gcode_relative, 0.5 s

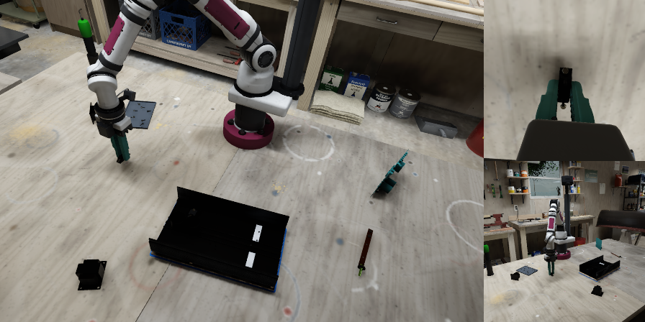R 298 -274 802, 0 -1 -100, -5 -100 1, 13. Camera 760 214 1432, -67 -20 -72, -36 93 8

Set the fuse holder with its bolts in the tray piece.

G91 G1 X32.0 Y74.9 Z63.9 A-0.1 B0.1 C1.8 S7.2
